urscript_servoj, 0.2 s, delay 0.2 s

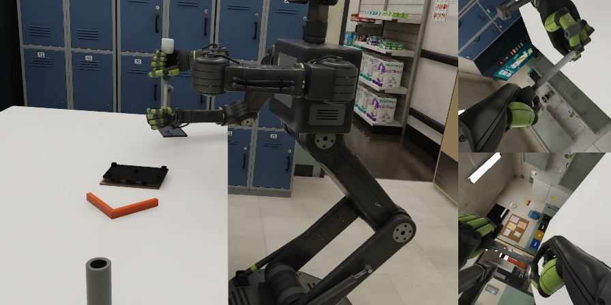R joints 11 40 -17 93 146 -54 3, 439 -153 163, -28 92 28, 96 29 0, 0, tips 18 40 106, 19 52 108, 6 45 63, -10 43 56, -22 42 51. L joints 89 -5 -88 103 7 -94 -7, 499 -135 303, 92 38 -5, -37 91 17, 0, tips 35 -65 102, 20 -37 69, 6 -36 69, -8 -31 66, -21 -29 65. Torso joints 341. Base. Camera 553 1269 507, -22 -92 -31, -98 21 7
servoj([0.1852, 0.7042, -0.2977, 1.6257, 2.5475, -0.9501, 0.0500]) # right
rq_move(255) # right
set_thumb([0.018, 0.040, 0.106]) # right
set_index([0.019, 0.052, 0.108]) # right
set_middle([0.006, 0.045, 0.063]) # right
set_ring([-0.010, 0.043, 0.056]) # right
set_little([-0.022, 0.042, 0.051]) # right
servoj([1.5577, -0.0920, -1.5398, 1.8001, 0.1294, -1.6449, -0.1274]) # left
rq_move(255) # left
set_thumb([0.035, -0.065, 0.102]) # left
set_index([0.020, -0.037, 0.069]) # left
set_middle([0.006, -0.036, 0.069]) # left
set_ring([-0.008, -0.031, 0.066]) # left
set_little([-0.021, -0.029, 0.065]) # left
set_torso([0.341])
set_base([0.000, 0.000, 0.0000])

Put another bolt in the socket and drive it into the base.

servoj([0.1860, 0.7049, -0.2985, 1.6269, 2.5476, -0.9490, 0.0514]) # right
set_thumb([0.021, 0.056, 0.096]) # right
set_index([0.022, 0.038, 0.097]) # right
servoj([1.5478, -0.0945, -1.5563, 1.7939, 0.1097, -1.6390, -0.1168]) # left
set_thumb([0.033, -0.069, 0.100]) # left
set_index([0.022, -0.046, 0.056]) # left
set_middle([0.005, -0.043, 0.057]) # left
set_ring([-0.009, -0.042, 0.049]) # left
set_little([-0.023, -0.040, 0.046]) # left
set_base([0.000, 0.000, 0.0002])
